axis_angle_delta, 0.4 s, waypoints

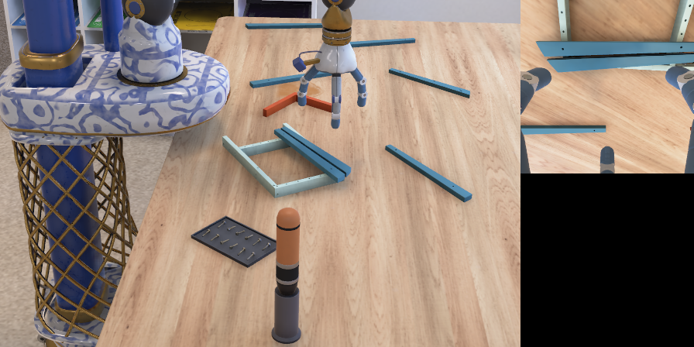R 470 -114 136, 0 0 -100, -6 100 0, 128, tips 0 -71 147, 64 37 147, -62 36 147. Base. Camera 443 -1808 903, -7 87 -48, 100 8 0

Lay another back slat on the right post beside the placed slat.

position: 9.1 -1.0 0.1; rotation: 0.06 -0.26 0.96 0.7; gripper: 10.1; thumb: 0.0 1.0 0.0; index: -1.6 -0.9 0.0; middle: 1.3 -0.8 0.0
